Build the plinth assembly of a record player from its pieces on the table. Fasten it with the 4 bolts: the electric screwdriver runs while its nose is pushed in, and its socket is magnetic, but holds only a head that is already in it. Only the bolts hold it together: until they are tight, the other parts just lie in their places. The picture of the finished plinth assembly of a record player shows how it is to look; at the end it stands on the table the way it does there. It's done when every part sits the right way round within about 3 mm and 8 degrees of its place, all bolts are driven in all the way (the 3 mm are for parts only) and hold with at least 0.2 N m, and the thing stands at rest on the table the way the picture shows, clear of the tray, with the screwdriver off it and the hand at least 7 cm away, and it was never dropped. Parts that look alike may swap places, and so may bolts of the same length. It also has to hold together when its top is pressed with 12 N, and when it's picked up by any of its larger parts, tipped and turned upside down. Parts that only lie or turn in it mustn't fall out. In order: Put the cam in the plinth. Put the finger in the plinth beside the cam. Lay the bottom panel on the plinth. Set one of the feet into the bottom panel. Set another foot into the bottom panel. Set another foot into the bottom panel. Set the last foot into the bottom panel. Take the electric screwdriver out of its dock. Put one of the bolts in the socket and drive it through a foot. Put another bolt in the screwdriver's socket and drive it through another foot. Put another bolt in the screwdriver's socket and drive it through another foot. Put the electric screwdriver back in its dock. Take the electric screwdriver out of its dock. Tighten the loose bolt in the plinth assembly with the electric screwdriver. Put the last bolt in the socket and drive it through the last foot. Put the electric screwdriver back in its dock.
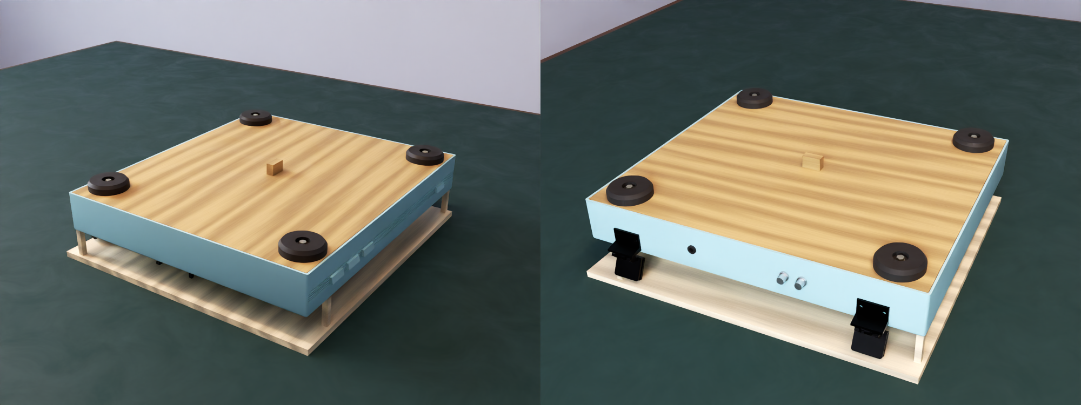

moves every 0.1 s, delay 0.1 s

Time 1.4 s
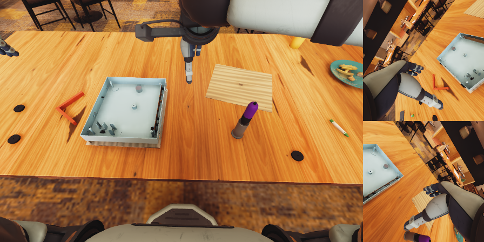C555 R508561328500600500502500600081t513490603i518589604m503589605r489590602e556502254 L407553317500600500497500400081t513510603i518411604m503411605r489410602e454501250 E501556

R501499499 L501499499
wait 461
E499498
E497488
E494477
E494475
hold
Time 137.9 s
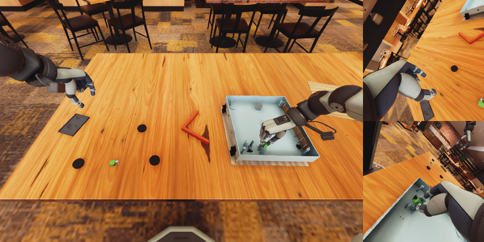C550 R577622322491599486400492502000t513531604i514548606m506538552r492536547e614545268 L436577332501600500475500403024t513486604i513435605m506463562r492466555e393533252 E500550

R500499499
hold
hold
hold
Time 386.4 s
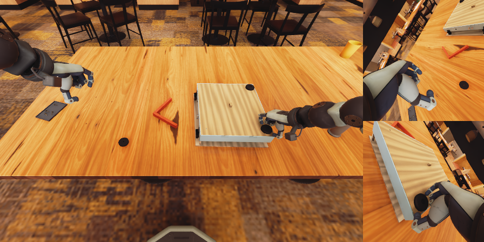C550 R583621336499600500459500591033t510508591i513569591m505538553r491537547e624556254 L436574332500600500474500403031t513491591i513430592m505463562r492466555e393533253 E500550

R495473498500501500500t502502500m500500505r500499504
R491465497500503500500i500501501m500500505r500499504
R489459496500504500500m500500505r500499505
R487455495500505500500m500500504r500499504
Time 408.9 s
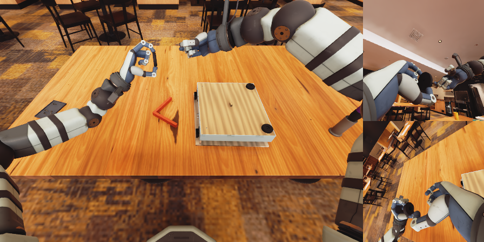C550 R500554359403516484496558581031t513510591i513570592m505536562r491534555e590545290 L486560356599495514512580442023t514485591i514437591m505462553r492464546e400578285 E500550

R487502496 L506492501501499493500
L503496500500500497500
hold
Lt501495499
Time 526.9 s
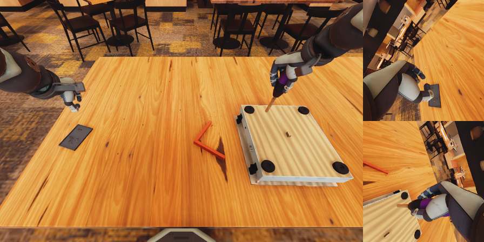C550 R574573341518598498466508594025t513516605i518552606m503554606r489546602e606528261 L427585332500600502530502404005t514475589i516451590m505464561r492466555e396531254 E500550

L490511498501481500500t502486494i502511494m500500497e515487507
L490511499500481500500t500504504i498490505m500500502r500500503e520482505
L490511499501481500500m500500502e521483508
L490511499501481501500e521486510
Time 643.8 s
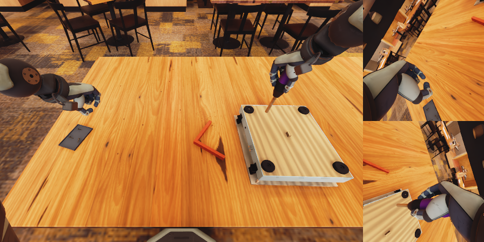C550 R574573341518598496466510593025t513515605i518553606m504553606r490546603e603526260 L436589332500600500474500403003t514472590i515449592m505464562r492466556e460507260 E500550

L494504499501490500500
L493506500501486500500
L492507500500483500500
L491507500500482500500
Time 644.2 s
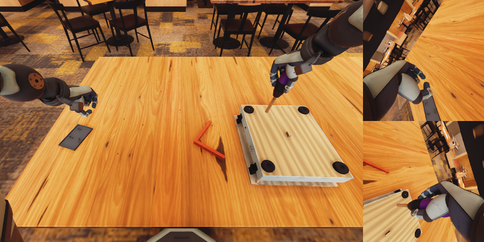C550 R574573341518598496466510593025t513515605i518553606m504553606r490546603e604526260 L434591332500600501490501400003t514472590i515449592m505464562r492466556e463508260 E500550

L490508500501481500500
L489508500501481500500
L489507500501481500500e504501501
L489507500501481500500e497498498
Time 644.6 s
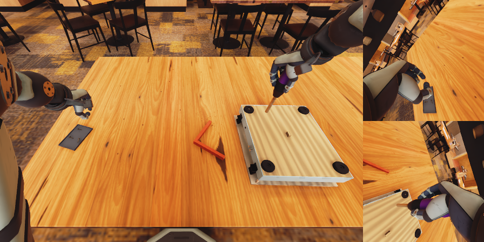C550 R574573341518598496466510593025t513515605i518553606m504553606r490546603e603526260 L430594332500600501518501402003t514472590i515449592m505464562r492466556e468510261 E500550

L489507500501481500500e494497498
L490509500500481500500e493499501
L490508500501481500500e494500503
L490507500501481500500e497502506
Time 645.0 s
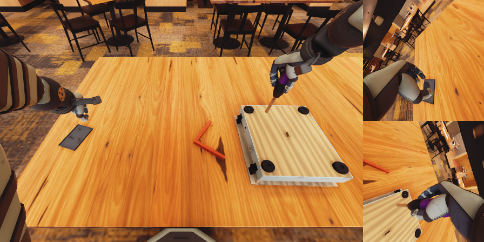C550 R574573341518598496466510593025t513515605i518553606m504553606r490546603e604526260 L426598333500600502544502410003t514472590i515449592m505464562r492466556e466509261 E500550

L490507500501481500500e498503508
L490507501500481500500e497504510
L489508501500481501500e495505511
L489508500501481501500
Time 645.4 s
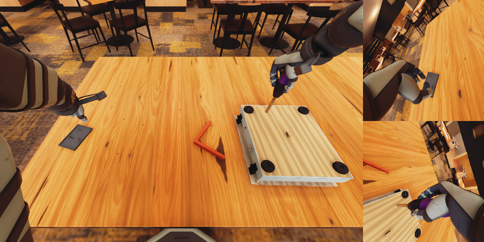C550 R574573341518598496466510593025t513515605i518553606m504553606r490546603e603526260 L422601334500600503568502426003t514472590i515449592m505464562r492466556e465510263 E500550

L490508500501481500500e497507514
L490507501501481500500e494506515
L490507501500481500500
L489507500500481501500
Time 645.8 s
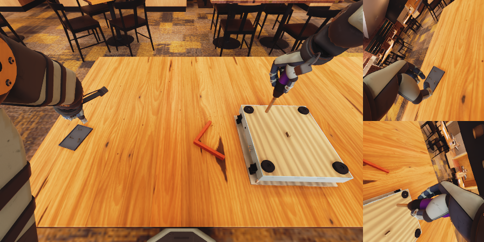C550 R574573341518598496466510593025t513515605i518553606m504553606r490546603e603526260 L417605334498600503585503448003t514472590i515449592m505464562r492466556e463512268 E500550

L490507500500481501500
L490507500501481501500
L490507500501481500500
L489508500500481500500
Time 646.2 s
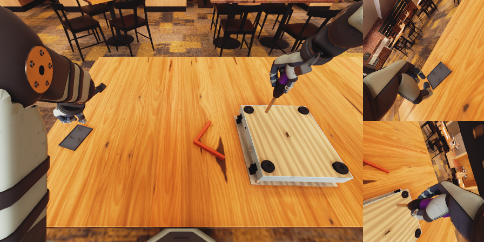C550 R574573341518598496466510593025t513515605i518553606m504553606r490546603e604526260 L413608335497600503596504474003t514472590i515449592m505464562r492466556e464516274 E500550

L489508500500481501500
L489508500500482501500
L490508500500482500500
L490507500501481500500
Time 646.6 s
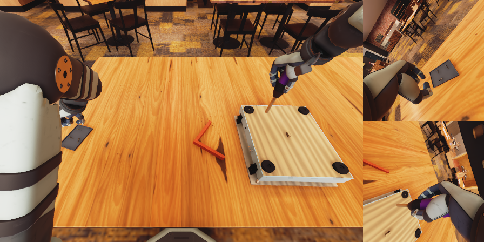C550 R574573341518598496466510593025t513515605i518552606m504553606r490546603e604526260 L409611335495600502600505501003t514472590i515449592m505464562r492466556e463522281 E500550

L490507500501481501500
L490507500500481501500
L489507500500481500500
L489507500500481500500
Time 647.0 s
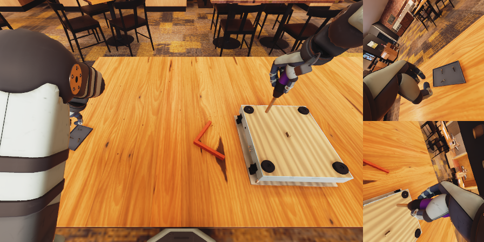C550 R574573341518598496466510593025t513515605i518552606m504553606r490546603e604526260 L405615336494600501595505529003t514472590i515449592m505464562r492466556e460528287 E500550

L489508500500481501500
L489508500500481501500
L489507500500481500500
L489507500500481500500
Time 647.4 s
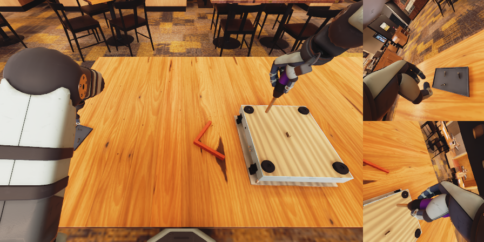C550 R574573341518598496466510593025t513515605i518552606m504553606r490546603e604526260 L401618336493600499583506555003t514472590i515449592m505464562r492466556e456536293 E500550

L490508500500482501500
L491508501500482501500
L490507501500481501500
L490508501500481500500
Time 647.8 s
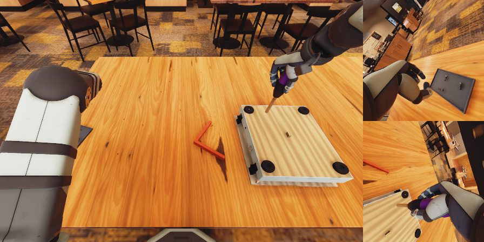C550 R574573340518598496466510593025t513515605i518552606m504553606r490546603e604526260 L397621337493600497565507575003t514472590i515449592m505464562r492466556e451546299 E500550

L490508500500481500500
L490508500500481500500
L490511499500483500500
L491515500500485500500
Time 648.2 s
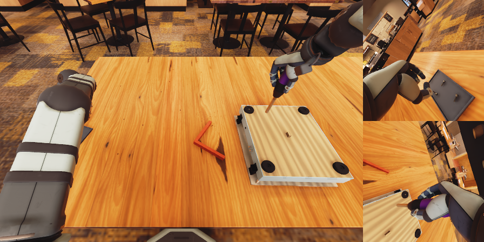C550 R574573340518598496466510593025t513515605i518552606m504553606r490546603e604526260 L392625337494600495542507591003t514472590i515449592m505464562r492466556e445558303 E500550

L495517500500490500500
L498517499
L500511498
L500504498
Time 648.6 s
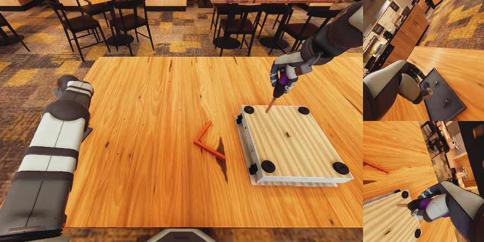C550 R574573340518598496466510593025t513515605i518552606m504553606r490546603e604526260 L391632337494600493531508595003t514472590i515449592m505464562r492466556e439569304 E500550

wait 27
Rt501521495
hold
hold
hold
hold
hold
hold
hold
hold
hold
hold
hold
hold
hold
hold
hold
hold
hold
hold
L500502498
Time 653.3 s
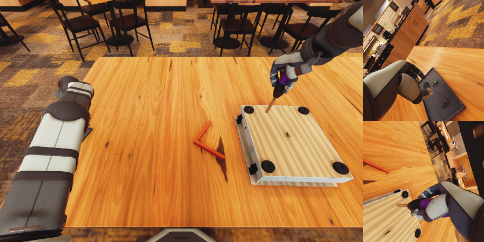C550 R574573340518598496466510593025t513515605i518552606m504553606r490546603e604526260 L391632337494600494531508595003t514472590i515449592m505464562r492466556e439569304 E500550

L501506498
L500511499500501500500
L500515499500502500500
L500515499500502500500
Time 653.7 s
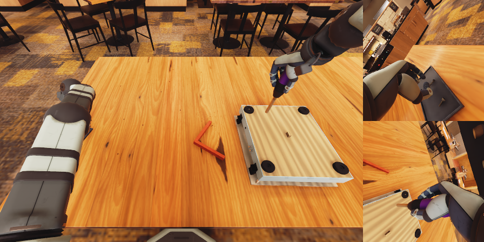C550 R574573340518598496466510593025t513515605i518552606m504553606r490546603e604526260 L391636338494600494532508594003t514472590i515449592m505464562r492466556e439571304 E500550

L500511499
L499506499
hold
L500501498
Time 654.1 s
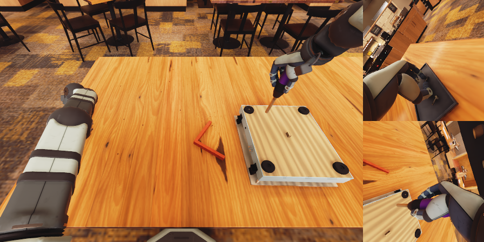C550 R574573340518598496466510593025t513515605i518552606m504553606r490546603e604526260 L391640338494600494533508594003t514472590i515449592m505464562r492466556e438575304 E500550

R499499499 Lt501500501i500501500
Lt500496501i500505500
hold
Li500505500
Lt500497501i500505500
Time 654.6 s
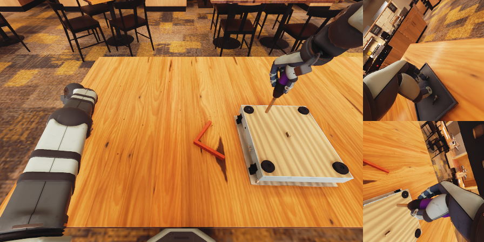C550 R574573341518598496466510593025t513515605i518552606m504553606r490546603e604526260 L391640338494600494533508594000t514469590i515453592m505464562r492466556e438575304 E500550

hold
Lt500497501i500503500
Lt500501499i500501499
Lt501500499i501502499m500500499r500500498
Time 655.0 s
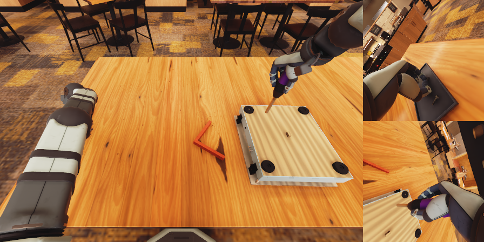C550 R574573341518598496466510593025t513515605i518552606m504553606r490546603e604526260 L391640338494600494533508594000t514467591i516456592m505464562r492466556e438575304 E500550

Lm500500498
Lt501498499i501503499m500500497r500500497
Lt500498500i500502499
Lm500500498r500500498
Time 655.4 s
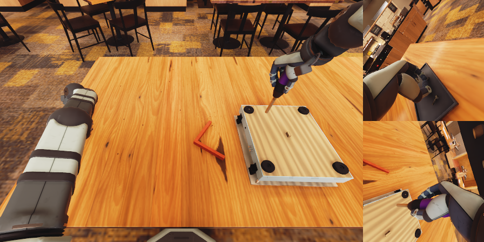C550 R574573341518598496466510593025t513515605i518552606m504553606r490546603e604526260 L391640338494600494533508594000t515468590i517456591m505464559r492466553e438575304 E500550

Lr500499498
hold
Lm500499499
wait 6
Rt500521495 Lt501498500
hold
hold
hold
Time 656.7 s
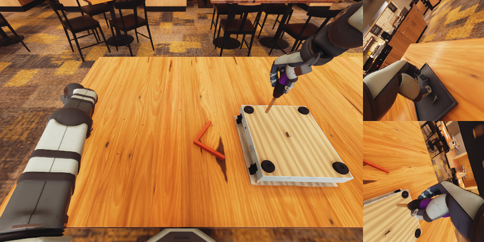C550 R574573341518598496466510593025t513515605i518552606m504553606r490546603e604526260 L391640338494600494533508594000t514467590i516456591m506463557r492465551e438575304 E500550

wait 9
R499498499 L500494498
L501486498500501500500
R498497500500501501500 L507478500502504502500
R498497500500501502500 L515474500503509504500
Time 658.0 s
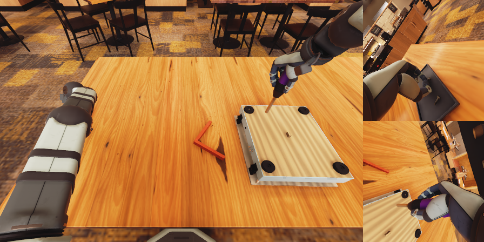C550 R574573340518598496466510593025t513515605i518552606m504553606r490546603e604526260 L391638338494600494534508594000t515467590i516456591m506463557r492465551e439573304 E500550

R498497500500501502500 L522478501504513507500
R498497500500501502500 L526486501504515508500
R497496501500501502500 L527491501505516508500
R496496502500501502500 L527492501505516508500e525470490
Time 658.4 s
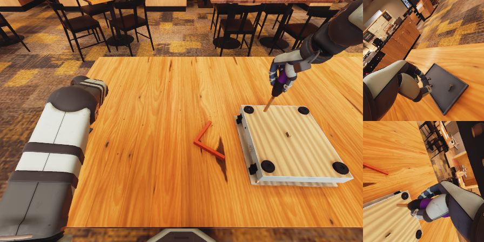C550 R573572341515599496467509594025t513515605i518552606m504553606r490546603e603526261 L399629339485599501548506587000t515467590i516456591m506463557r492465551e449558303 E500550

R496496502499501502500 L528492502505516508500
R496496502499502503500 L528492502506516507500
R496495503500502504500i499488496 L527492502507516506500
R495494503500502504500 L526492501507516506500
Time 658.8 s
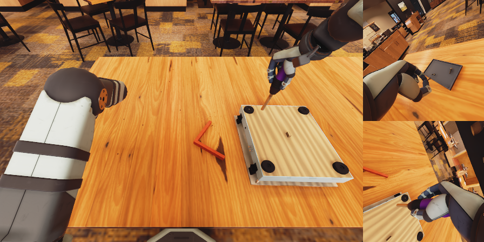C550 R572571343512599494468509594025t513515605i518552606m504553606r490546603e602525262 L410626341476596514567506574000t515467590i516456591m506463557r492465551e459545298 E500550

R494494503500502504500 L526492500507516505500
R493494504499502504500 L526492501508516505500
R493494504499502504500 L526492502508516505500
R494494504500502504500 L526492502508516504500e509488489
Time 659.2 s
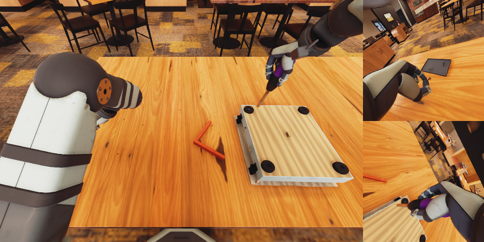C550 R570569345505600493471508595025t513515605i517553606m504553606r490546603e601525263 L422622343473591530582505556000t515467590i516456591m506463557r492465551e466536292 E500550

R495494504500502504500 L526492502509516503500e502489491
R495494504499502504500 L526492502509516503500e500490492
R494494504499502504500 L525492502509516503500t500498499e501492494
R494494504500503504500 L525493502509516502500e500494495
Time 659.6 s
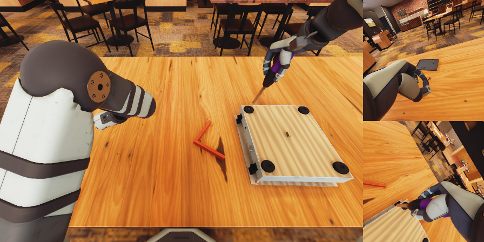C550 R568567347499600492473507596025t513515605i517553606m504553606r490546603e599525265 L433619345477585547593505536000t515467590i516456591m506463557r492465551e468530287 E500550

R494494504500503504500 L525493502509516501500e499495496
R494494504499502504500 L525493501510516501500e498496497
R494494503499502504500 L524492502510516501500
R494494503500502504500 L524493503509516500500e500498498
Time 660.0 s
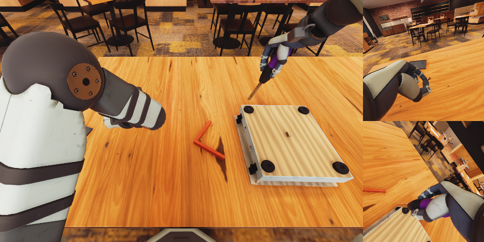C550 R565565349493599491476507597025t513515605i517553606m504553606r490546603e598525267 L445616346488577563599504514000t515467590i516456591m506463557r492465551e468527285 E500550

R494494503500502504500 L525492504509516499500e497499500
R494495504499503504500 L524492503510516499500
R494495504499503504500 L524493503510516498500
R494494504500502504500 L524493503509516498500e498501501
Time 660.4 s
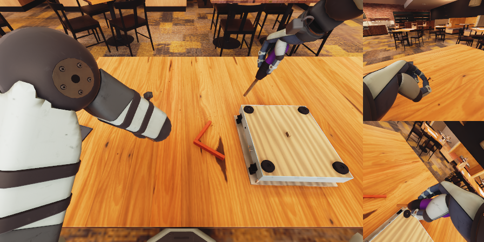C550 R563564351486599490479507598025t513515605i517552606m504553606r490546603e596525269 L456612349505568574600503491000t515467590i516456591m506463557r492465551e468526284 E500550

R494494504500502505500 L524493502509516497500e491503505
R494494504499502505500 L524494502509516496500
R494495504499502504500 L524494503509517496500
R494495504500503504500 L524493504509517496500
